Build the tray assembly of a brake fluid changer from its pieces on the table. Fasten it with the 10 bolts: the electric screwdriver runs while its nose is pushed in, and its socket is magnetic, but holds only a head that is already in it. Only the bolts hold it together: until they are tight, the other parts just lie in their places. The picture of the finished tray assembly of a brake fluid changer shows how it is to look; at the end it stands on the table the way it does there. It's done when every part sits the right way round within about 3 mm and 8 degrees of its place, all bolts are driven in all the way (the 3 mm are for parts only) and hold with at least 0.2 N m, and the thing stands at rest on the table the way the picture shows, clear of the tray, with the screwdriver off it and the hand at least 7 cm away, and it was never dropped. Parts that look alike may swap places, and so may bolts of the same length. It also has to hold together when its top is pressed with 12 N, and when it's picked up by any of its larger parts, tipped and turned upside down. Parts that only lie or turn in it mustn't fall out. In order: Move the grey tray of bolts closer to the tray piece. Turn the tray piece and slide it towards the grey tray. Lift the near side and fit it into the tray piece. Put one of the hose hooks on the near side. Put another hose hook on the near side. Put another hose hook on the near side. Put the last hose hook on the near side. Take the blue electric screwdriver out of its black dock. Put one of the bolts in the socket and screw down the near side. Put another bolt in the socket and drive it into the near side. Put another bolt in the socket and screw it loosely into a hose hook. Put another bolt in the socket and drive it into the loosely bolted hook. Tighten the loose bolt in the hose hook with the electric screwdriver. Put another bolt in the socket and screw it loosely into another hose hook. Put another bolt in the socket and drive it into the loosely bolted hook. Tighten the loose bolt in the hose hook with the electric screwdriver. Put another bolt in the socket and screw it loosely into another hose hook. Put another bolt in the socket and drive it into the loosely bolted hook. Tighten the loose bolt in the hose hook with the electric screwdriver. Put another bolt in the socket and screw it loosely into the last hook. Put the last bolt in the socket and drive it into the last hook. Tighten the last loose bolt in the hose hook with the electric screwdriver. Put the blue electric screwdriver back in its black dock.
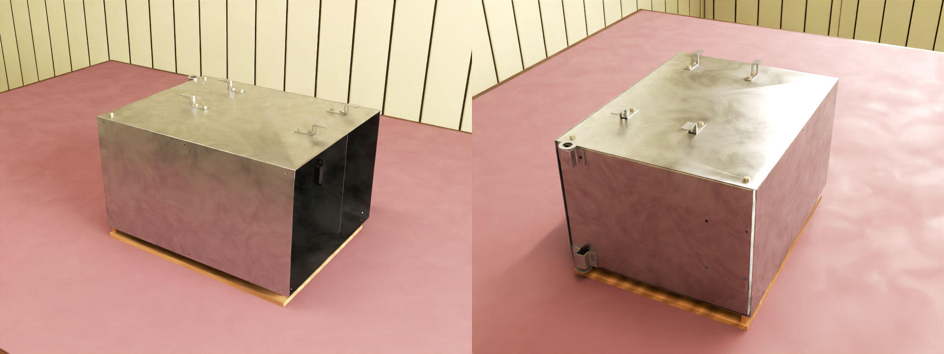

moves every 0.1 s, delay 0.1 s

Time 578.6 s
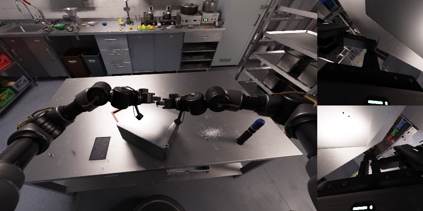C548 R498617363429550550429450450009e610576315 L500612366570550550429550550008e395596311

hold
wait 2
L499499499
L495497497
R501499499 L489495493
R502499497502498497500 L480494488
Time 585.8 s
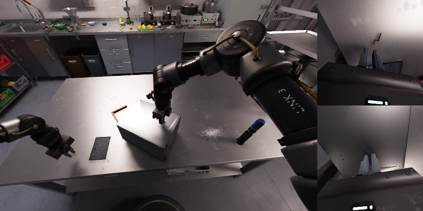C548 R503640348501600500547500588009e550534327 L374677318501600500533499594014e350578271

R499504501
R500503500
R501503500
hold
hold
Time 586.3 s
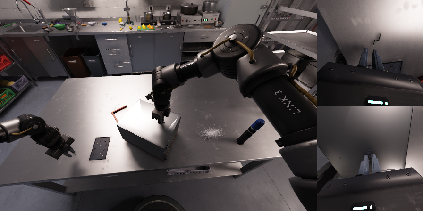C548 R503641348500600500547500588009e549535327 L374677318501600500533499594014e349578271

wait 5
R500500499
R501499499
hold
hold
hold
hold
R500501500
hold
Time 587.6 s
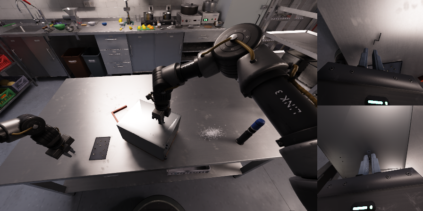C548 R503641348500600500547500588009e549535327 L374677318501600500533499594014e349578271

hold
hold
hold
hold
hold
hold
hold
R500501500
R500502500
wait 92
R501502500500500500516
L499503502
L499507504
